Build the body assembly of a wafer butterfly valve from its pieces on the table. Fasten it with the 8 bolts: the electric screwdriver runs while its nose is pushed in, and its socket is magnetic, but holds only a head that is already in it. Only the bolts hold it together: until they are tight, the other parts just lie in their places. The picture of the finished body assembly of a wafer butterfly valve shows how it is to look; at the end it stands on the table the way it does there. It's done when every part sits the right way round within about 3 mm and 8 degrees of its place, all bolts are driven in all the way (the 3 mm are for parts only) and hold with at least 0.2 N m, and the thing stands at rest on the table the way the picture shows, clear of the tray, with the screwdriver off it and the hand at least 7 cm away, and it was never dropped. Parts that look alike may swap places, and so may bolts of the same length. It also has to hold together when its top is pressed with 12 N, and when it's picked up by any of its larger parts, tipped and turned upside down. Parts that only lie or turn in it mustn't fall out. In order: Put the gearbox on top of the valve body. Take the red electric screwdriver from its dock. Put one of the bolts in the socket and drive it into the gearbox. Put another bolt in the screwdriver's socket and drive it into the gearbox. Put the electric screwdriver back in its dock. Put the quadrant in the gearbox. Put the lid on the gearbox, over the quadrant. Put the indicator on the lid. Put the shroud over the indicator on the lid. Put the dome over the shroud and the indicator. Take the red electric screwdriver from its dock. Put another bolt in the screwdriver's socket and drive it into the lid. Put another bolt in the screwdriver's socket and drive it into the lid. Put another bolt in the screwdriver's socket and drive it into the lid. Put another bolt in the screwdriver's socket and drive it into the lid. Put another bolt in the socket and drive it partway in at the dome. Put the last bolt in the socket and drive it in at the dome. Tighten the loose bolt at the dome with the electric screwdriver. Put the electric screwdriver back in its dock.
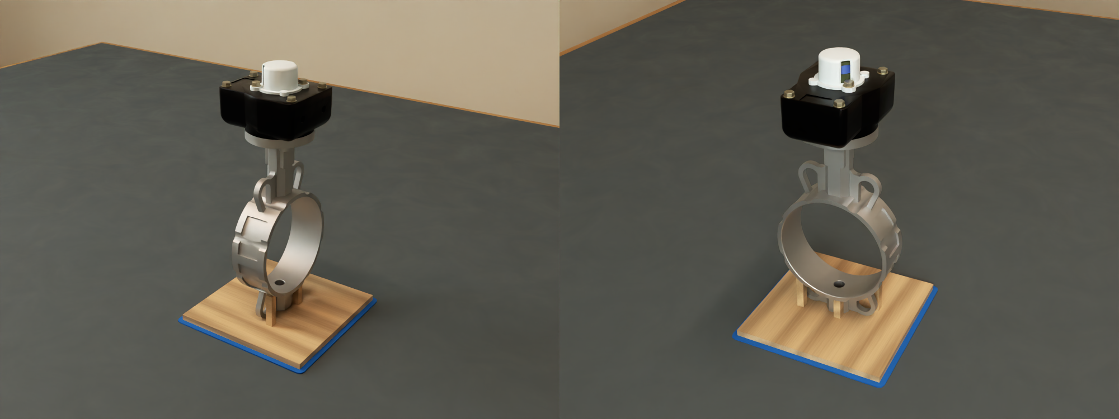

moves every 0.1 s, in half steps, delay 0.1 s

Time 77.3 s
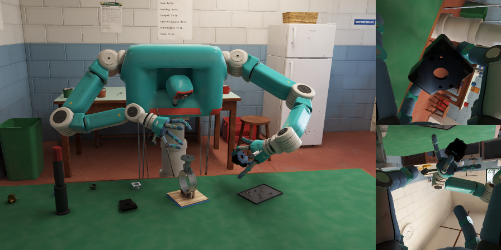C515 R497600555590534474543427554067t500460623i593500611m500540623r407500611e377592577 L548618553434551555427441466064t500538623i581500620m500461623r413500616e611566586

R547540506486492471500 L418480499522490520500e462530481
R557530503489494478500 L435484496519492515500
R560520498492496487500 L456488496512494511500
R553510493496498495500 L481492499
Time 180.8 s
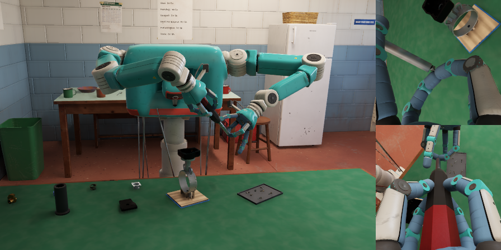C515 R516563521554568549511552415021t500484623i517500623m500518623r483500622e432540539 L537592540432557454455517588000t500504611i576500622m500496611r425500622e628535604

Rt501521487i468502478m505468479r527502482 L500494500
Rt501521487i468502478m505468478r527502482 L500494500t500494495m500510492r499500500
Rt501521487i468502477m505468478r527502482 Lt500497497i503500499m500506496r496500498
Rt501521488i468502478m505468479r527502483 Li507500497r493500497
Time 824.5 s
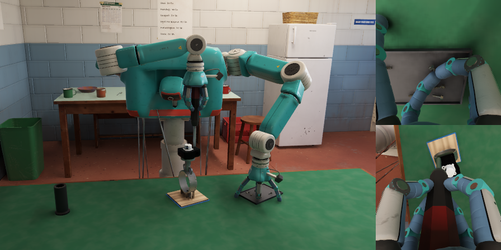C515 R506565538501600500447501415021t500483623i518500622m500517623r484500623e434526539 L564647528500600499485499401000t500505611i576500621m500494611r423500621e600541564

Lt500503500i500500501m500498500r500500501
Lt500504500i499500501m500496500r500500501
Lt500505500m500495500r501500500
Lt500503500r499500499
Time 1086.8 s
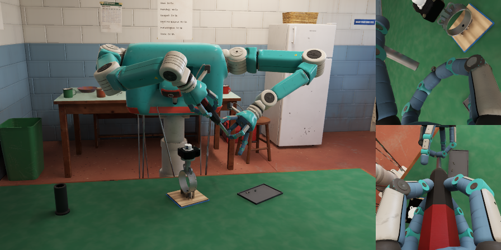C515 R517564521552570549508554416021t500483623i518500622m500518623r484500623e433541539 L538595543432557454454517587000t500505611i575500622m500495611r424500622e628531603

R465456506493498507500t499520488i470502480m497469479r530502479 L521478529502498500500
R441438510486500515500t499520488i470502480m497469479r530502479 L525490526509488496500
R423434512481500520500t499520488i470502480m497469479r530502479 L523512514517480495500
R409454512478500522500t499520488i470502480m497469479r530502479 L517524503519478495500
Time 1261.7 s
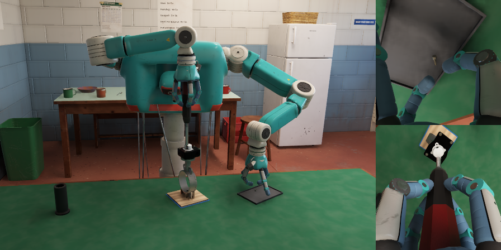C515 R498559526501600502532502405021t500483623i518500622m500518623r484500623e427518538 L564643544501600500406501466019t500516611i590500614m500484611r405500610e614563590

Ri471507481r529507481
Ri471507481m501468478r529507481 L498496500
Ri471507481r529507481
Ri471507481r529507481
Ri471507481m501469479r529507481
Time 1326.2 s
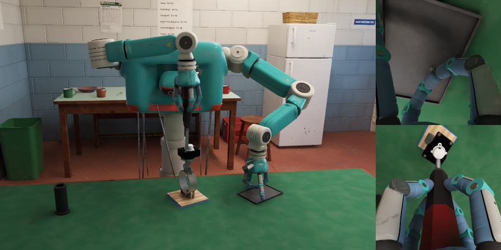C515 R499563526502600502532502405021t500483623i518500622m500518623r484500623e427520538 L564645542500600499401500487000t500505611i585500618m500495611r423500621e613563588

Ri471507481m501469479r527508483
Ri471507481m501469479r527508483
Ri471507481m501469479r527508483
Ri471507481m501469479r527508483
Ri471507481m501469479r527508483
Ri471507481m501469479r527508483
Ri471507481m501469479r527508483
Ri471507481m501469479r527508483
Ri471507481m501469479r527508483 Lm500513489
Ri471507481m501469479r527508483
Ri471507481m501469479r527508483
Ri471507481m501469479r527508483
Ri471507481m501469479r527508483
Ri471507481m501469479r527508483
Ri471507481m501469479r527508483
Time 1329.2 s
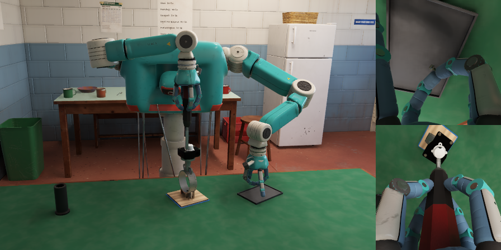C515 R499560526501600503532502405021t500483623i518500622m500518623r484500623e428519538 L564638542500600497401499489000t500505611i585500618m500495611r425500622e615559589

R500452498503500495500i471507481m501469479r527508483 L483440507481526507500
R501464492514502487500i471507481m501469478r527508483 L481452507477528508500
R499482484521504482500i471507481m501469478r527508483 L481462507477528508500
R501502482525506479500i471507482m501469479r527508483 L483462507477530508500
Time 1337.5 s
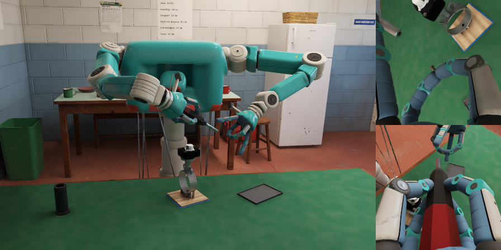C515 R504566514561552560531554422021t500483623i518500622m500518623r484500623e428544539 L538595543432557454455516588000t500505611i585500618m500495611r425500622e628534605

R535478526504522532500i471507481m501469479r527508482e495480495
R535480524504522532500i471507481m501469479r527508482
R534480522505520530500i471507481m501469479r527508482
R531486525504518524500i471507481m501469479r527508482
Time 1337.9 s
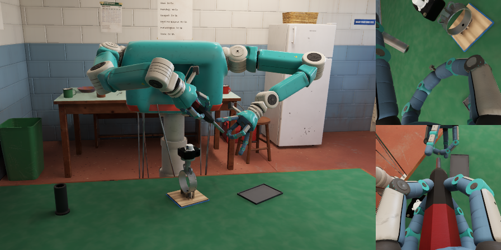C515 R511563518557563553508560420021t500483623i518500622m500518623r484500623e428541539 L538595543432557454455516588000t500505611i585500618m500495611r425500622e628535605

R523494526500514514500i471507481m501469479r527508482
R510498521499510506500i471507481m501469479r527508482
Ri471507481m501469479r527508482
Ri471507481m501469479r527508482
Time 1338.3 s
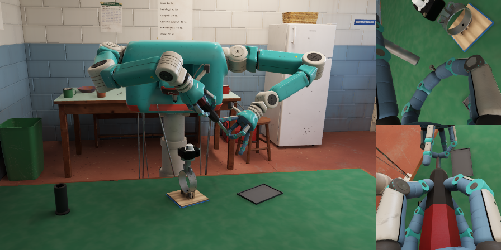C515 R515563522555568549495561421021t500483623i518500622m500518623r484500623e428539538 L538595543432557454455516588000t500505611i585500618m500495611r425500622e628534605

Ri471507481m501469479r527508482
R500494502i471507481m501469479r527508482
Ri471507481m501469479r527508482
Ri471507481m501469479r527508482
Ri471507481m501469479r527508482
Ri471507481m501469479r527508482
Ri471508481m501469479r527508482
Ri471508481m501469479r527508482
Ri471508481m501469479r527508482
Ri471508481m501469479r527508482
Ri471508481m501469479r527508482
Ri471508481m501469479r527508482
Ri471508481m501469479r527508483
Ri471508481m501469479r527508483 Lt500493495
Ri471508481m501469479r527508482
Ri471508481m501469479r527508482
Ri471508481m501469479r527508482
Ri471508481m501469479r527508483
Ri471508481m501469479r527508483
Ri471508481m501469479r527508482
Ri471508481m501469479r527508482
Ri471508481m501469479r527508482
Ri471508481m501469479r527508483
Ri471508481m501469479r527508483
Ri471508481m501469479r527508482
Ri471508481m501469479r527508482
Ri471508481m501469479r527508482
Ri471508481m501469479r527508483
Ri471508481m501469479r527508483
Ri471508481m501469479r527508482
Ri471508481m501469479r527508482
Ri471508481m501469479r527508482
Ri471508481m501469479r527508483
Ri471508481m501469479r527508483
Ri471508481m501469479r527508482
Ri471508481m501469479r527508482
Ri471508481m501469479r527508482
Ri471508481m501469479r527508483
Ri471508481m501469480r527508483
Ri471508481m501469479r527508482 L498492500
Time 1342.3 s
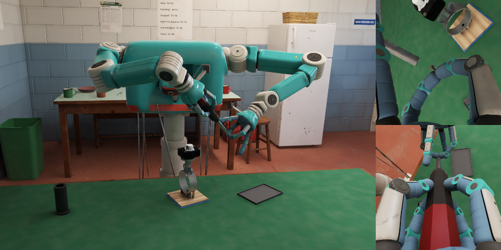C515 R515563522555568549495561421021t500483623i518500622m500518623r484500623e428539538 L538595543432557454455516588000t500505611i585500618m500495611r425500622e628534605

Ri471508481m501469479r527508483 L496490499
Ri471508481m501469479r527508483 L494486499
Ri471508481m501469479r527508483 L494486499
Ri471508481m501469479r527508483 L496488499
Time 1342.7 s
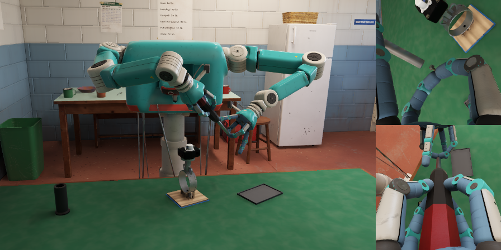C515 R515563522555568549495561421021t500483623i518500622m500518623r484500623e428539538 L537593542432557454455516588000t500505611i585500618m500495611r425500622e628534605

Ri471508481m501469479r527508483 L498490498
Ri471508481m501469479r527508483 L498490498
Ri471508481m501469479r527508483
Ri471508481m501469479r527508483 L498494500
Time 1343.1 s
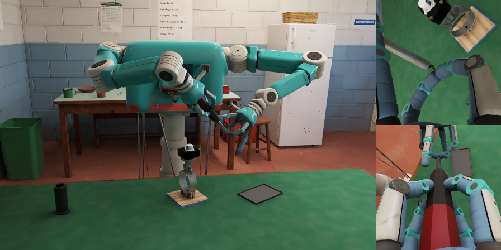C515 R515563522555568549495561421021t500483623i518500622m500518623r484500623e428539538 L537592541432557454455516588000t500505611i585500618m500495611r425500622e628534604

Ri471508481m501469479r527508483 L498494500
Ri471508481m501469479r527508483 L498494500
Ri471508481m501469479r527508483 L500496502
Ri471508481m501469479r527508482
Ri471508481m501469479r527508483
Ri471508481m501469479r527508483
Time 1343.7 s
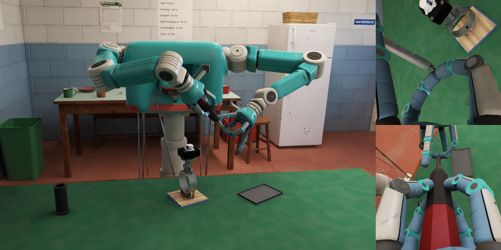C515 R515563522555568549495561421021t500483623i518500622m500518623r484500623e428539538 L537592541432557454455516588000t500505611i585500618m500495611r425500622e628533604

Ri471508481m501469479r527508483
Ri471508481m501469479r527508483
Ri471508481m501469479r527508483
Ri471508481m501469479r527508483
Ri471508481m501469479r527508483 Lm500514487
Ri471508481m501469479r527508483
Ri471508481m501469479r527508483
Ri471508481m501469479r527508483
Ri471508481m501469479r527508483
Ri471508481m501469479r527508483
Ri471508481m501469479r527508483
Ri471508481m501469479r527508483
Ri471508481m501469479r527508483
Ri471508481m501469479r527508483
Ri471508481m501469479r527508483
Ri471508481m501469479r527508483
Ri471508481m501469479r527508483
Ri471508481m501469479r528508483
Ri471508481m501469479r528508483
Ri471508481m501469479r528508482
Ri471508481m501469479r528508482
Ri471508481m501469479r528508482
Ri471508481m501469479r528508482
Ri471508481m501469479r528508482
Ri471508481m501469479r528508482
Ri471508481m501469479r528508482
Ri471508481m501469479r528508482
Ri471508481m501469479r528508482
Ri471508481m501469479r528508482
Ri471508481m501469479r528508482
Ri471508481m501469479r528508482
Ri471508481m501469479r528508482
Ri471508481m501469479r528508482
Ri471508481m501469479r528508482
Ri471508481m501469479r528508482
Ri471508481m501469479r528508482
Ri471508481m501469479r528508482
Ri471508481m501469479r528508482
Ri471508481m501469479r528508482
Ri471508481m501469479r528508482
Ri471508481m501469479r528508482
Ri471508481m501469479r528508482
Ri471508481m501469479r528508482
Ri471508481m501469479r528508482
Ri471508481m501469479r528508482
Ri471508481m501469479r528508482
Ri471508481m501469479r528508482
Ri471508481m501469479r528508482
Ri471508481m501469479r528508482
Ri471508481m501469479r528508482
Ri471508481m501469479r528508482
Ri471508481m501469479r528508482
Ri471508481m501469479r528508482
Ri471508481m501469479r528508482
Ri471508481m501469479r528508482
Ri471508481m501469479r528508482 L498496502502500498500
Ri471508481m501469479r528508482 L500496502507498495500
Ri471508481m501469479r528508482 L500496502513496492500
Ri471508481m501469479r528508482 L500494500514496489500
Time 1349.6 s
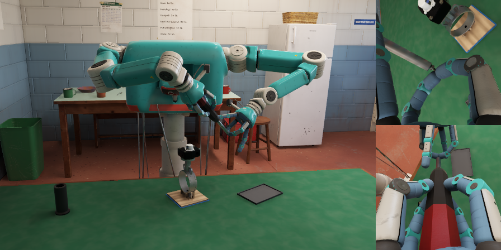C515 R515563522555568549495561421021t500483623i518500622m500518623r484500623e428539538 L537592541433560455455515588000t500505611i585500618m500495611r425500622e628533603

Ri471508481m501469479r528508482 L500496502498500500500
Ri471508481m501469479r528508482
Ri471508481m501469479r528508482
Ri471508481m501469479r528508482
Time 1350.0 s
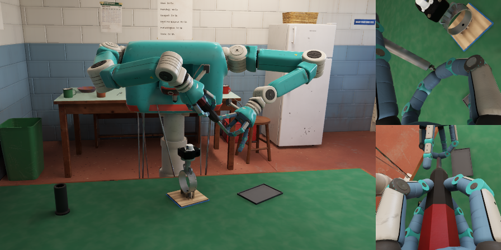C515 R515563522555568549495561421021t500483623i518500622m500518623r484500623e428539538 L537592541435562456454514588000t500505611i585500618m500495611r425500622e628532603

R498496500i471508481m501469479r528508482
Ri471508481m501469479r528508482
Ri471508481m501469479r528508481
Ri471508481m501469479r528508481
Ri471508481m501469479r528508481
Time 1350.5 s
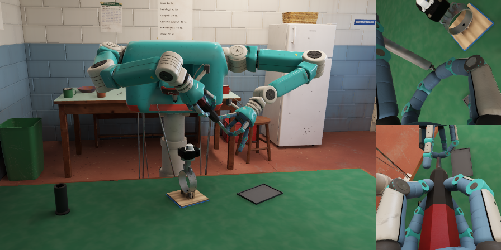C515 R515563522555568549495561421021t500483623i518500622m500518623r484500623e428539538 L537592541435562456454514588000t500505611i585500618m500495611r425500622e628532603

Ri471508481m501469479r528508482
Ri471508481m501469479r528508482
Ri471508481m501469479r528508482
Ri471508481m501469479r528508482
Ri471508481m501469479r528508482
Ri471508481m501469479r528508481
Ri471508481m501469479r528508481
Ri471508481m501469479r528508482
Ri471508481m501469479r528508482
Ri471508481m501469479r528508481
Ri471508481m501469479r528508481
Ri471508481m501469479r528508481
Ri471508481m501469479r528508481
Ri471508481m501469479r528508481
Ri471508481m501469479r528508481
Ri471508481m501469479r528508481
Ri471508481m501469479r528508481
Ri471508481m501469479r528508481
Ri471508481m501469479r528508481
Ri471508481m501469479r528508481
Ri471508481m501469479r528508481
Ri471508481m501469479r528508481
Ri471508481m501469479r528508481
Ri471508481m501469479r528508481
Ri471508481m501469479r528508481
Ri471508481m501469479r528508481
Ri471508481m501469479r528508481
Ri471508481m501469479r528508481
Ri471508481m501469479r528508481
Ri471508481m501469479r528508481
Ri471508481m501469479r528508481
Ri471508481m501469479r528508481
Ri471508481m501469479r528508481
Ri471508481m501469479r528508481
Ri471508481m501469479r528508481
Rt500519488i471508481m501469479r528508481
Ri471508481m501469479r528508481
Ri471508481m501469479r528508481
Ri471508481m501469479r528508481
Ri471508481m501469479r528508482
Ri471508481m501469479r528508481
Ri471508481m501469479r528508481
Ri471508481m501469479r528508481
Ri471508481m501469479r528508481
Ri471508481m501469479r528508481
Ri471508481m501469479r528508482
Ri471508481m501469479r528508482
Ri471508481m501469479r528508482
Ri471508481m501469479r528508482
Ri471508481m501469479r528508482
Ri471508481m501469479r528508482
R498494502498498498500i471508481m501469479r528508482 L500496502504500497500
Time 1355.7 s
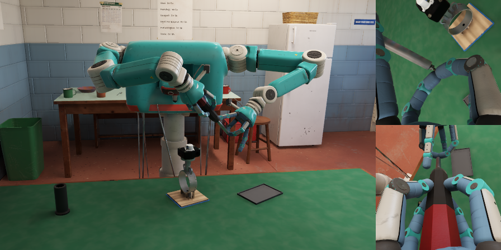C515 R515563522555568549495561421021t500483622i518500622m500518623r484500623e428539538 L537592541435562456454514588000t500505611i585500618m500495611r425500622e628532603

R500496502495494497500i471508481m501469479r528508482 L500496502507498495500
R500496502495492495500i471508481m501469479r528508482 L500494500509496494500
R500494502495492495500i471508481m501469479r528508482 L500494500511496494500
R498494502495492495500i471508482m501469479r528508482 L500496502511498492500
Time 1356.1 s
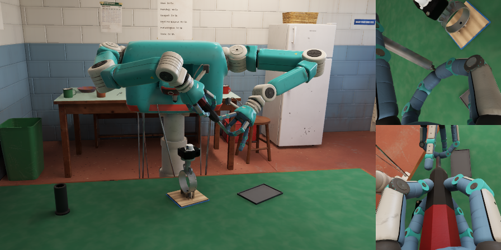C515 R515563522555568549501558419021t500483622i518500622m500518623r484500623e429539539 L537592541438567459453510587000t500505611i585500618m500495611r425500622e627530600

R498494502493494495500i471508482m501469479r528508482 L498496502511498492500
R498494502498500498500i471508481m501469479r528508482 L498494502509498494500
R498494502507508505500t500519489i471508481m501469479r528508482
R500496502512514510500i471508481m501469479r528508482
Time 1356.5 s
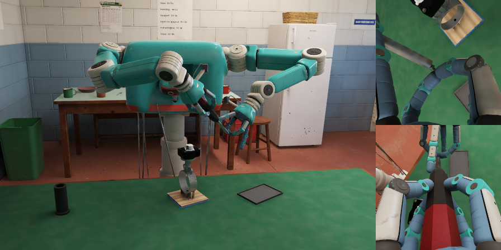C515 R515563522555568549501558418021t500483622i518500622m500518623r484500623e428539538 L537592541441572462452507587000t500505611i585500618m500495611r425500622e626529598

R503496504512516512500i471508481m501469479r528508482
R501494504512516512500i471508481m501469479r528508482
R501496504512516510500i471508481m501469479r528508482
R500496502505506503500i471508481m501469479r528508481
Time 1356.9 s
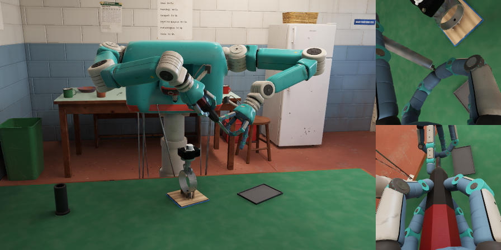C515 R515563522555568549488564424021t500483622i518500622m500518623r484500623e428539538 L537592541441572462452507587000t500505611i585500618m500495611r425500622e626529598

R498496502495492495500i471508481m501469479r528508482
R498494502495494495500i471508481m501469479r528508482
R498496502505506503500i471508481m501469479r528508482
R500496502510514508500i471508481m501469479r528508481
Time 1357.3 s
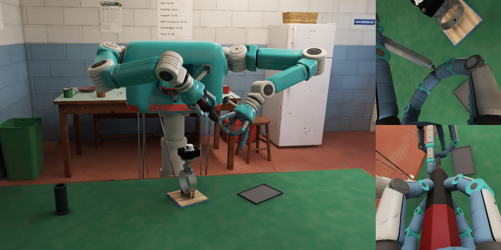C515 R515563522555568549487564425021t500483622i518500622m500518623r484500623e428539538 L537592541441572462452507587000t500505611i585500618m500495611r425500622e626529598

R500496502512516510500i471508481m501469479r528508481
R501494504512516512500i471508481m501469479r528508481
R501494504512516512500i471508481m501469479r528508482
R498494502512516510500i471508481m501469479r528508482
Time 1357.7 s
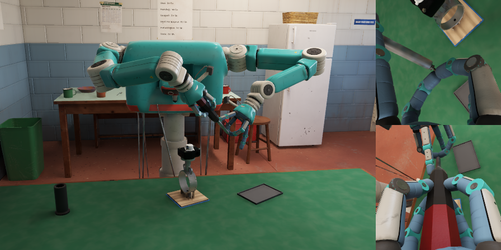C515 R515563522555568548475569432021t500483622i518500622m500518623r484500623e428539538 L537592541441572462452507587000t500505611i585500618m500495611r425500622e626529598

R498496502512516510500i471508481m501469479r528508482
R498496502i471508481m501469479r528508481
R498494502500498498500i471508481m501469479r528508481
R498494502495494497500i471508481m501469479r528508481
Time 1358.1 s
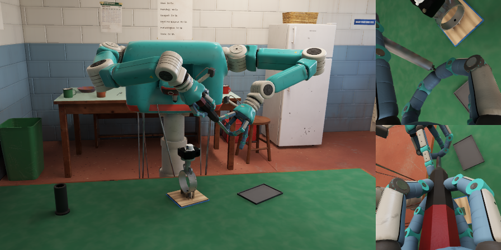C515 R515563522555568548466571439021t500483622i518500622m500518623r484500623e427539538 L537592541441572462452507587000t500505611i585500618m500495611r425500622e626529598

Ri471508481m501469479r528508481
Ri471508481m501469479r528508481
Ri471508481m501469479r528508481
Ri471508481m501469479r528508481
Ri471508481m501469479r528508481
Ri471508481m501469479r528508481
Ri471508481m501469479r528508481
Ri471508481m501469479r528508481
Ri471508481m501469479r528508481
Ri471508481m501469479r528508481
Ri471508481m501469479r528508481
Ri471508481m501469479r528508481
Ri471508481m501469479r528508481
Ri471508481m501469479r528508481
Ri471508481m501469479r528508481
Ri471508481m501469479r528508481
Ri471508481m501469479r528508481
Ri471508481m501469479r528508481
Ri471508481m501469479r528508481
Ri471508481m501469479r528508481
Ri471508481m501469479r528508481
Ri471508481m501469479r528508481
Ri471508481m501469479r528508481
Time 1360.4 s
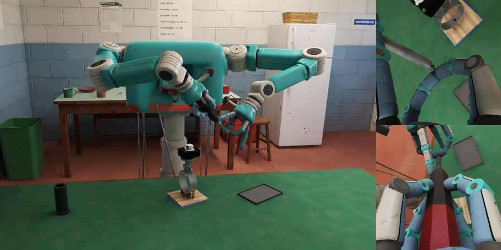C515 R515563522555568548468570437021t500483622i518500622m500518623r484500623e427538538 L537592541441572462452507587000t500505611i585500618m500495611r425500622e626529598

Ri471508481m501469479r528508481
Ri471508481m501469479r528508481
Ri471508481m501469479r528508481
Ri471508481m501469479r528508481
Ri471508481m501469479r528508481
Ri471508481m501469479r528508481
Ri471508481m501469479r528508481
Ri471508481m501469479r528508481
Ri471508481m501469479r528508481
Ri471508481m501469479r528508481
Ri471508481m501469479r528508481
Ri471508481m501469479r528508481
Ri471508481m501469479r528508481
Ri471508481m501469479r528508481
Ri471508481m501469479r528508481
Ri471508481m501469479r528508481
Ri471508481m501469479r528508481
Ri471508481m501469479r528508481
Ri471508481m501469479r528508481
Ri471508481m501469479r528508481
Ri471508481m501469479r528508481
Ri471508481m501469479r528508482
Ri471508481m501469479r528508482
Ri471508481m501469479r528508482
Ri471508481m501469479r528508482
Ri471508481m501469479r528508482
Ri471508481m501469479r528508481
Ri471508481m501469479r528508481
Ri471508481m501469479r528508481
Ri471508481m501469479r528508482
Ri471508481m501469479r528508482
Ri471508481m501469479r528508481
Ri471508481m501469479r528508481
Ri471508481m501469479r528508481
Ri471508481m501469479r528508481 L503500504
Ri471508481m501469479r528508481 L505502505498500500500
Rt500518490i471508481m501469479r528508482 L505504507494500503500
Ri471508481m501469479r528508482 L503502508489502506500
Ri471508480m501469478r528508481 L505504507483504509500
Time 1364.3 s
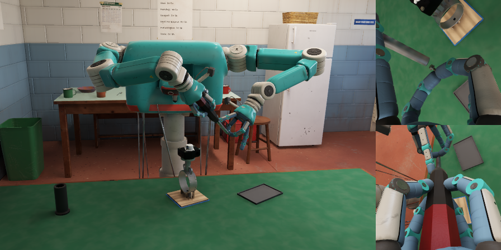C515 R515563522555568548468570437021t500483622i518500622m500518623r484500623e427538538 L538593542441571461452508587000t500505611i585500618m500495611r425500622e627530600

Ri471508481m501468478r528508481 L505504505482504511500
Ri471508481m501468478r528508481 L505506505482504511500
Ri471508481m501469479r528508481 L503504506486504511500
Ri471508481m501469479r528508481 L503500506491502506500
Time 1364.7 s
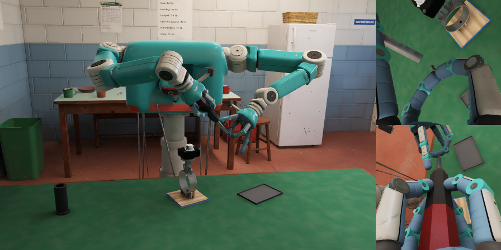C515 R515563522555568548468570437021t500483623i518500622m500517622r484500623e427538538 L539594542435561455454515587000t500505611i585500618m500495611r425500622e628533605

Ri471508481m501469479r528508481
Ri471508481m501469478r528508481
Ri471508481m501469478r528508481
Ri471508481m501469478r528508481
Ri471508481m501469479r528508481
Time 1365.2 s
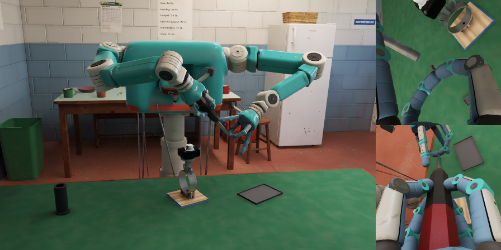C515 R515563522555568548468570437021t500483623i518500622m500517622r484500623e427538538 L539595543433557453454517587000t500505611i585500618m500495611r425500622e629534607

Ri471508481m501469479r528508481
Ri471508481m501469479r528508481
Ri471508481m501469479r528508481
Ri471508481m501469479r528508481
Rt500519489i471508481m501469479r528508481
Ri471508481m501469479r528508481
Ri471508481m501469479r528508481
Ri471508481m501469479r528508481
Ri471508481m501469479r528508481
Ri471508481m501469479r528508481
Ri471508481m501469479r528508481
Ri471508481m501469479r528508481
Ri471508481m501469479r528508481
Ri471508481m501469479r528508481
Ri471508481m501469479r528508481
Ri471508481m501469479r528508481
Ri471508481m501469479r528508481
Ri471508481m501469479r528508481
Ri471508481m501469479r528508481
Ri471508481m501469479r528508481
Ri471508481m501469479r528508481
Ri471508481m501469479r528508481
Ri471508481m501469479r528508481
Ri471508481m501469479r528508481
Ri471508481m501469479r528508481
Ri471508481m501469479r528508481
Ri471507481m501469479r528508481
Ri471507481m501469479r528508481
Ri471507481m501469479r528508481
Ri471507481m501469479r528508481
Ri471507481m501469479r528508481
Ri471507481m501469479r528508481
Ri471507481m501469479r528508481
Ri471507481m501469479r528508481
Ri471507481m501469479r528508481
Ri471507481m501469479r528508481
Ri471507481m501469479r528508481
Ri471507481m501469479r528508481
Ri471507481m501469479r528508481
Ri471507481m501469479r528508481
Ri471507481m501469479r528507481
Ri471507481m501469479r528507481
Ri471507481m501469479r528507481
Ri471507481m501469479r528507481
Ri471507481m501469479r528507481
Ri471507481m501469479r528507481
Ri471507481m501469480r528507481
Ri471507481m501469480r528507481
Ri471507481m501469479r529507481
Ri471507481m501469478r529507481
Ri471507481m501468478r528507481
Ri471507481m501469479r528507481
Ri471507481m501469479r528507481 L496494499
Ri471507481m501469479r529507481 L491492497
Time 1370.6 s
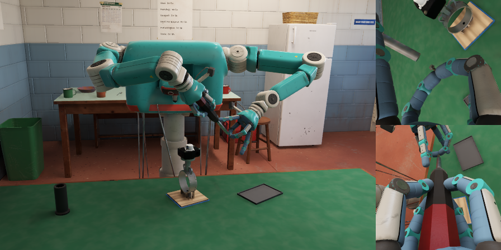C515 R515563522555568548468570437021t500483623i518500622m500518623r484500623e427538538 L539595543433557453454517587000t500505611i585500618m500495611r425500622e629534607

Ri471507481m501469479r529507481 L491490497
Ri471507481m501469479r529507481 L492490499
Ri471507481m501469479r529507481 L492490499
Ri471507481m501469479r529507481 L494492499
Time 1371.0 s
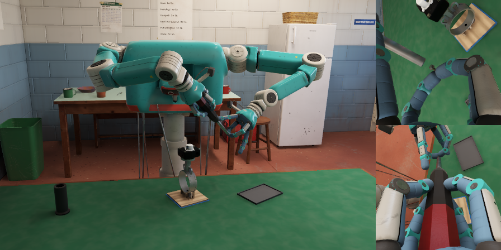C515 R515563522555568548468570437021t500483623i518500622m500518623r484500623e427538538 L537593542433557453454517587000t500505611i585500618m500495611r425500622e628535605

Ri471507481m501469479r529507481 L495492497
Ri471507481m501469479r529507481 L498490498
Ri471507481m501469479r529507481
Ri471507481m501469479r529507481 L498492502
